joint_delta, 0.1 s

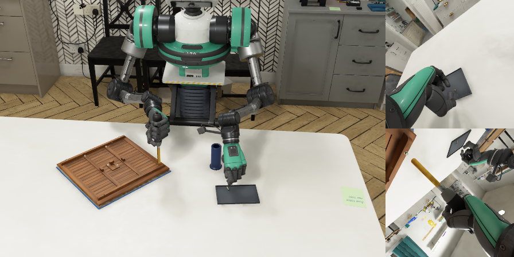R joints 25 23 -32 112 -11 -38 -60, 622 -107 193, 93 -36 -1, 35 91 -21, 0, tips 36 65 102, 20 38 69, 5 36 70, -9 30 67, -21 28 67. L joints 42 18 -30 83 8 -76 41, 634 175 39, 1 -2 -100, -97 -25 -1, 3, tips 18 -34 106, 18 -60 107, 7 -43 74, -10 -40 66, -21 -39 59. Torso joints 232. Base. Camera 1855 156 1027, -84 -7 -53, -9 100 0

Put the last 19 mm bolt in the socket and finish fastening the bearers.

R502501500501505496499500t498507496i501507485m500507482r498513483l497512482 L507470498483432453588499t500500499i500501500m500500500r500500499l500500500
